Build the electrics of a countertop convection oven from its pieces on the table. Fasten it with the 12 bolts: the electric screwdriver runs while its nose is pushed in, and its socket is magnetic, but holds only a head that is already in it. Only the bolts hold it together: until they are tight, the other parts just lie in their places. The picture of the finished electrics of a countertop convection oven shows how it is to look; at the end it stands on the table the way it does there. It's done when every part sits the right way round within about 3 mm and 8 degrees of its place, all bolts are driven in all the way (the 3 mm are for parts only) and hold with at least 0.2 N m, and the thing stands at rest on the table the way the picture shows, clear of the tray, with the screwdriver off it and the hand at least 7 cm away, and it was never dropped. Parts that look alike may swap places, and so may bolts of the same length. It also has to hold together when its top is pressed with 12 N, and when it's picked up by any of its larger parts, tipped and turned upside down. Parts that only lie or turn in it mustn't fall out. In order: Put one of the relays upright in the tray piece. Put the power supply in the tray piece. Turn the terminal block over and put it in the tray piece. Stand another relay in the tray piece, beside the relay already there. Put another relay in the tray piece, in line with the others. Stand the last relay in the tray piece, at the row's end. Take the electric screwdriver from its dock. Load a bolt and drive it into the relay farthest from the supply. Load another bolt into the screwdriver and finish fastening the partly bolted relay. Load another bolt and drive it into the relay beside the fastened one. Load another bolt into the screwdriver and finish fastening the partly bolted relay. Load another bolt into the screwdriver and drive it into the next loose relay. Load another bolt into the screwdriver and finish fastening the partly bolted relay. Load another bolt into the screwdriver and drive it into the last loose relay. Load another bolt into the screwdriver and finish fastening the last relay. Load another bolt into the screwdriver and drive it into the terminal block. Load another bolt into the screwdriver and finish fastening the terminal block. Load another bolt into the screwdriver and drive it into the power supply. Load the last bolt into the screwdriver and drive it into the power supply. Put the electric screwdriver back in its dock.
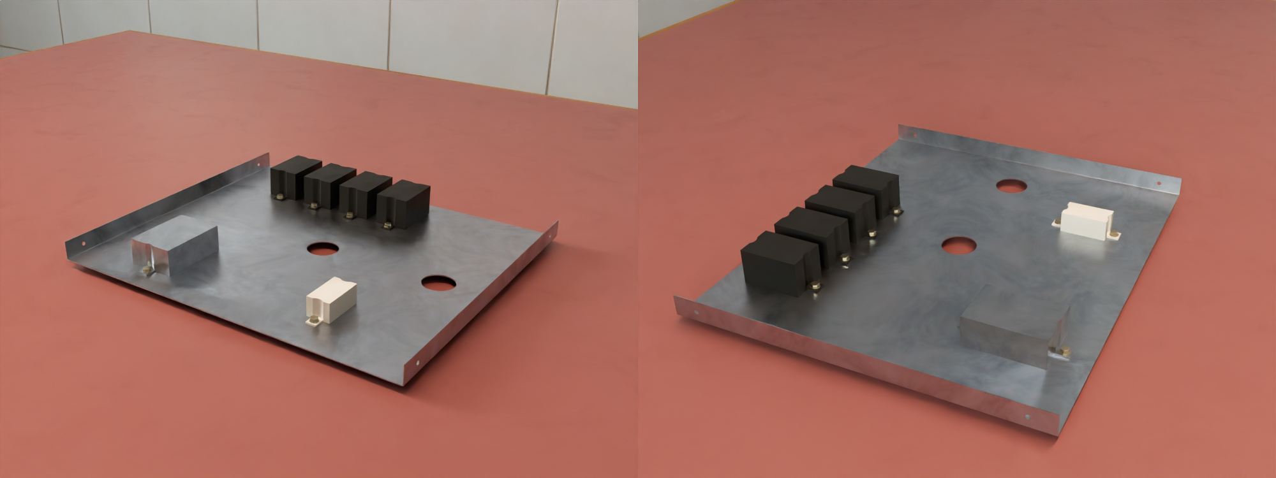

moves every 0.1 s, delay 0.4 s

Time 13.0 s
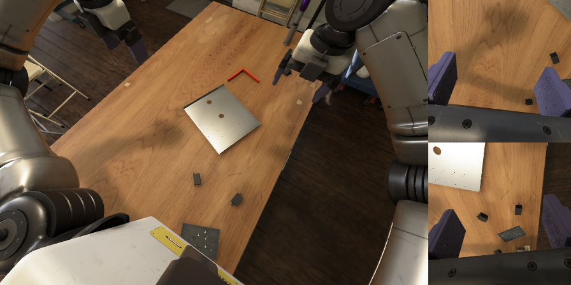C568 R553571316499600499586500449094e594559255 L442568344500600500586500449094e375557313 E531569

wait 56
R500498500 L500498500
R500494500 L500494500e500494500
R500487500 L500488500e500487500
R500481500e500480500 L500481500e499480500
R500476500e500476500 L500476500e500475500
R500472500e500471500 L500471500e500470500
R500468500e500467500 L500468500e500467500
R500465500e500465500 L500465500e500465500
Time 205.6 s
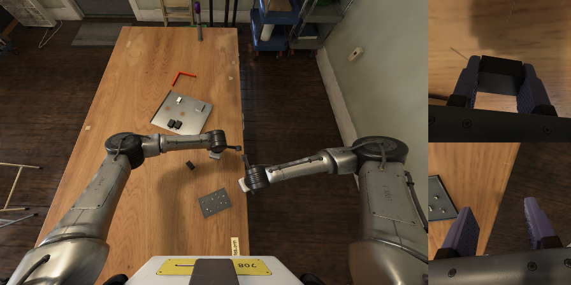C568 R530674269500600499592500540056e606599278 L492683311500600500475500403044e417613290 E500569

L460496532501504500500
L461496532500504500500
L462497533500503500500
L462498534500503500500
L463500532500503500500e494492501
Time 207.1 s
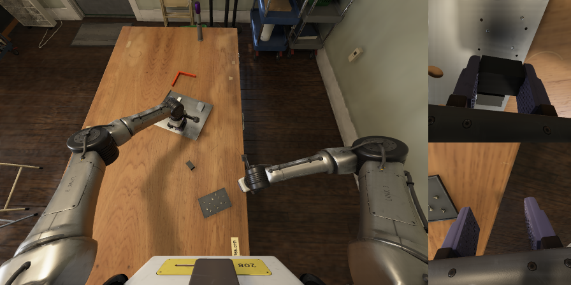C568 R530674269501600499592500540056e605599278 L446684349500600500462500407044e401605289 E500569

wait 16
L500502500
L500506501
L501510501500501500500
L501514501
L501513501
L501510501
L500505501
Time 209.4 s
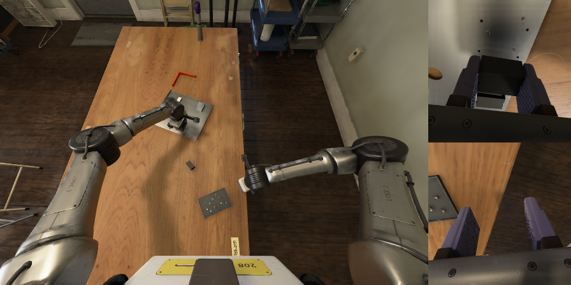C568 R530674269501600499592500540056e605599278 L446687349500600500462500408044e403606289 E500569

hold
L500501501
hold
L501502500
L500502500
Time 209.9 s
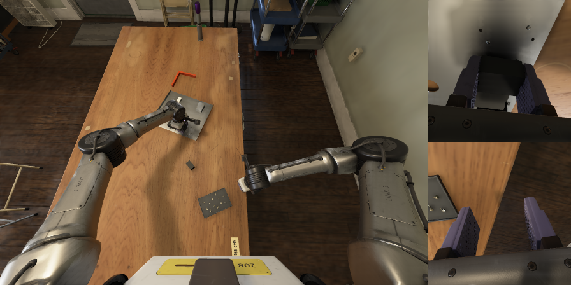C568 R537672267501600499591500541056e612596278 L452688348500600500463500407044e412607286 E500569

L500503500
L500502500
L501502500
hold
L501502500
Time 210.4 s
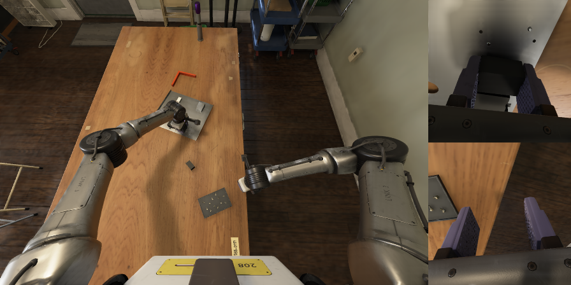C568 R530674269501600499592500540056e605599278 L446692350500600500462500408044e406609289 E500569

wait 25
L501500501
L501498502
L500495502
L500495501
L499498499
hold
L499503499
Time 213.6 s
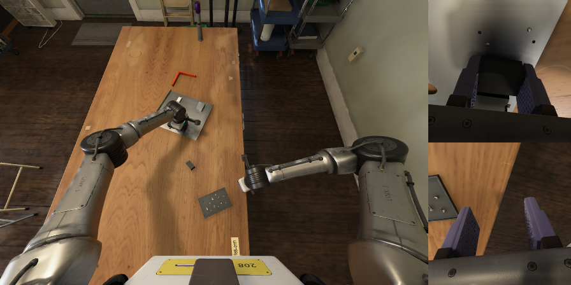C568 R530674268501600499592500540056e606599278 L447691350500600500462500408044e406609289 E500569

L499504500
L500504500
L500503499
L499503499
hold
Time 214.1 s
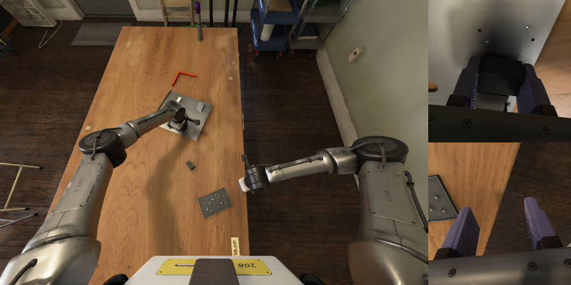C568 R530674269501600499592500540056e605599278 L446692350500600500462500408044e406609288 E500569

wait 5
L500501500500500500514
L500500500500500500512
hold
L500499500
hold
hold
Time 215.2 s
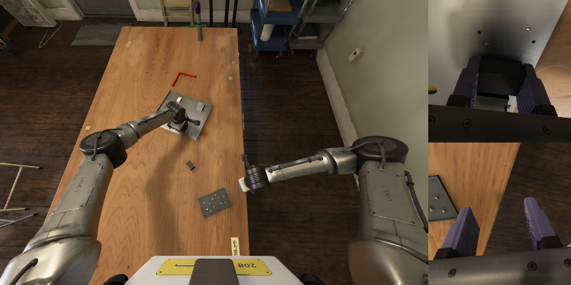C568 R530674268501600499592500540056e605599278 L446692350500600500462500408044e406610288 E500569

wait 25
L500498500
L500493500
L500487499500502500500
L501482497500504500538
L502481493500509500500e488486502
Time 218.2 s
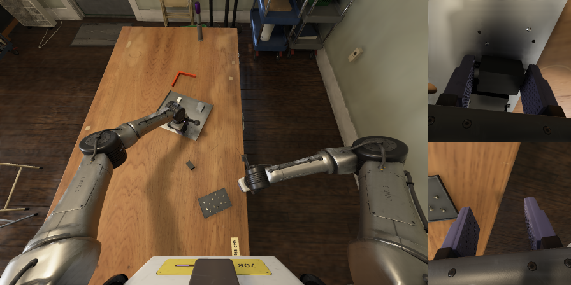C568 R530674269501600499592500540056e605599278 L446692350500600500462500408056e405609288 E500569

L506484488500516500500
L507489483500523500500
L509495478499528500500
L508498475499530500500
L509498475500531500500
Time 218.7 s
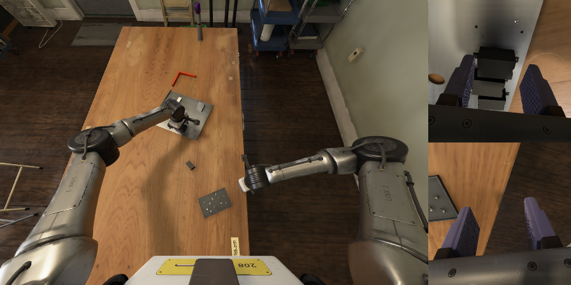C568 R530674269501600499592500540056e605598278 L447683347500600501450501414057e400604289 E500569

L509498476500532500500
L509498476500532500500
L509499474500532500500e493493500
L509499473500532500500
L509499474500532500500
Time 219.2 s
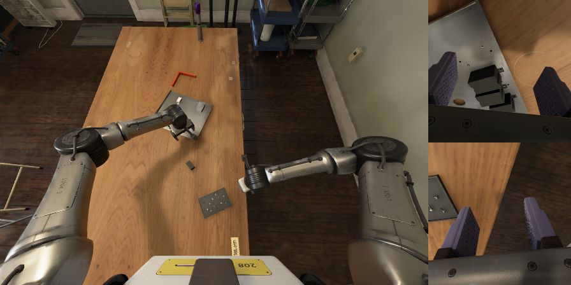C568 R530675269501600499592500540056e605599278 L452682335500600500412500452094e394602287 E500569

L510498475500531500500
L509497475499531500500
L509496476499531500500
L508496476500532500500
L509497476500532500500
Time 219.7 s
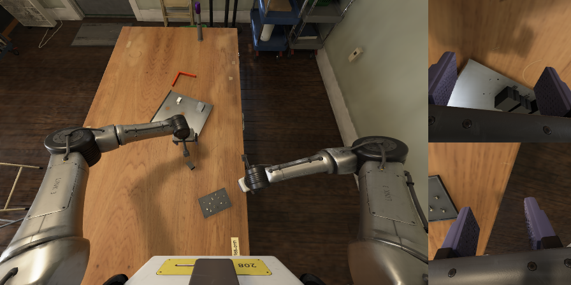C568 R530674269501600499592500540056e605599278 L457681321500600501400500508094e391600286 E500569

L509498475500530500500
L510500475500526500500
L509504476500521500500
L508507477499514500500e506502503
L506508482499508500500
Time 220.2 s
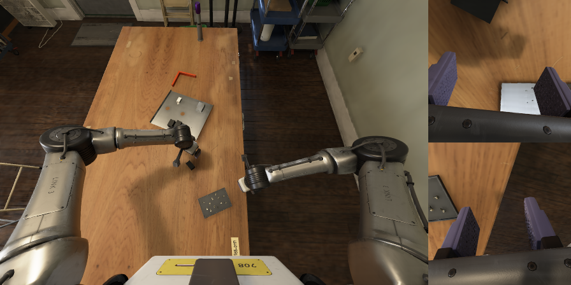C568 R530674269501600499592500540056e605599278 L461679308500600501421500561094e391597287 E500569

L504507488
L502504494
L501502497
hold
hold
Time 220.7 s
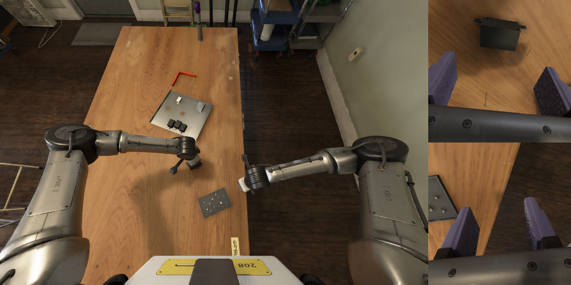C568 R530674269501600499592500540056e605598278 L465681298500600500437500578094e393598288 E500569

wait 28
L500500500499500501478
L500501500497500504500
L499503500494499507500
L499506500490499512500
L498507501487499516500
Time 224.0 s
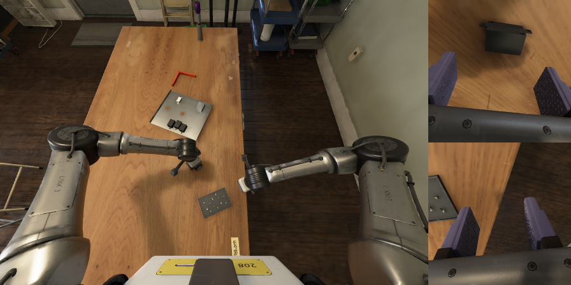C568 R530674269501600499592500540056e606598278 L465682297500600500437500577094e393599288 E500569

L499508500485499519500
L498510499485498518500
L496511497489499513500
L494512496493499509500
L494512496
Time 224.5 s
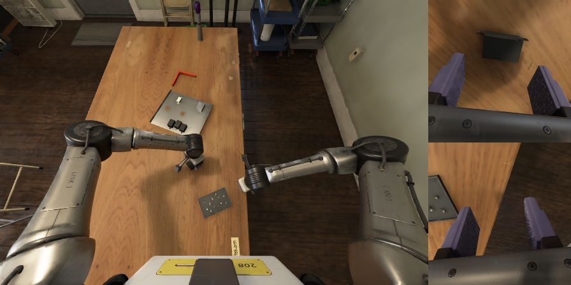C568 R530674269501600499592500540056e606598278 L464685297477596481435500576072e405600293 E500569

L497511496499500501500
L498508497
L498505498500500500460
L499502500500500500460
L500501500500500500460
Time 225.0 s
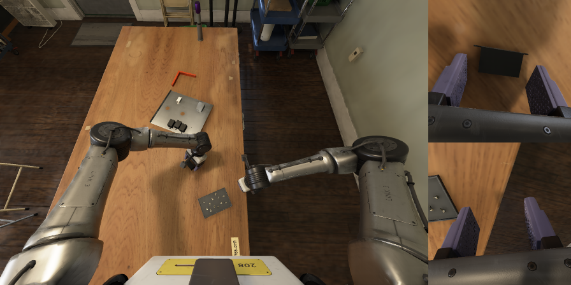C568 R530674269501600499592500540056e606598278 L462691296465588469434500575072e413605293 E500569

hold
L500500500500500500460
L500500500500500500460
L500500500500500500460
L500500500500500500490
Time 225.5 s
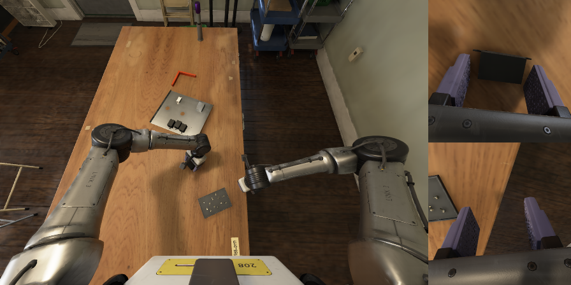C568 R530674269501600499592500540056e606598278 L462693295465588469434500575052e413606292 E500569

L500500500500500500490
L500500500500500500490
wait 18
L500498500
L500496501
L500493501502500499500
L500490500506500496500
L499490500511499493500
L499492501517498489500
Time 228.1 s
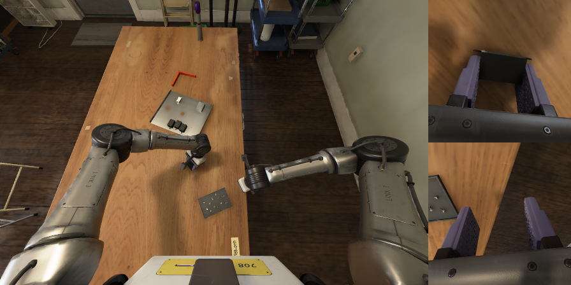C568 R530674269501600499592500540056e606598278 L462692295465588469434500575044e413605292 E500569

L499494500522497485500
L499496500526496482500
L499497499526496480500
L499498499526496479500
L499498499526496478500
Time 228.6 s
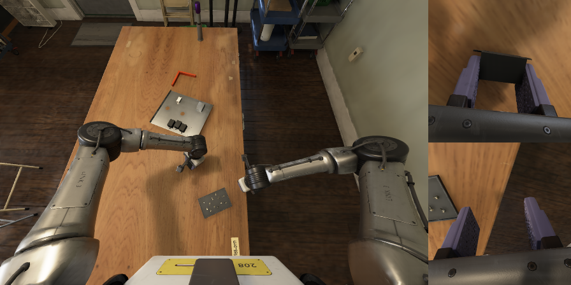C568 R530674269501600499592500540056e606598278 L462688296476596487432494573044e401601291 E500569

L499498499526496477500
L500498499525497477500
L499499498525497477500
L499499499524497476500
L498500498523498477500
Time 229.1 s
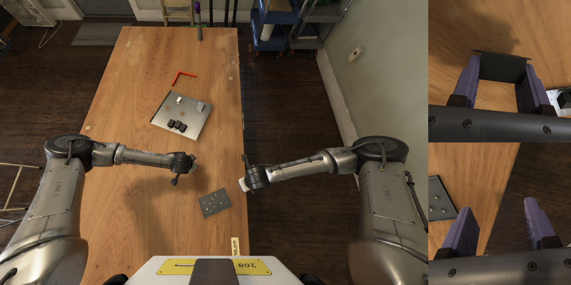C568 R530674269500600499592500540056e606598278 L461686295512594532423488563044e381606277 E500569

L498502499520499480500
L499506499515500485500
L499509499509500491500
L500511500505500496500
L500510501
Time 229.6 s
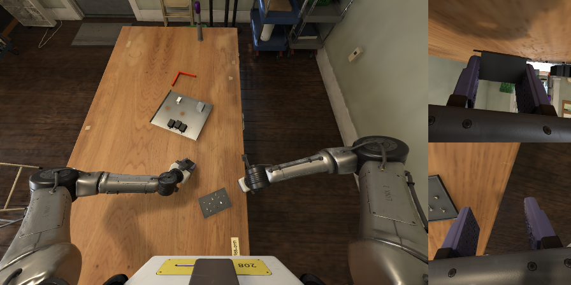C568 R530674268500600499592500540056e606598278 L461685295545557569417497556044e369619254 E500569

L500508500
L500505500
hold
hold
hold
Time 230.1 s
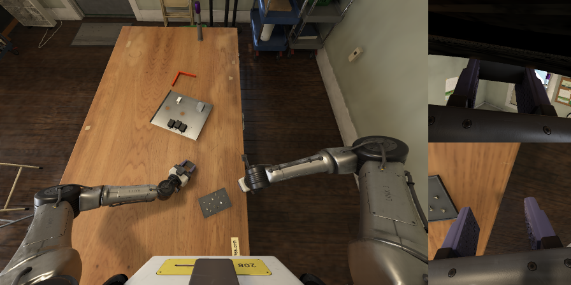C568 R530674269501600499592500540056e606598278 L461690294549547573417499556044e370625248 E500569

hold
hold
hold
hold
hold
L500501500500500500517
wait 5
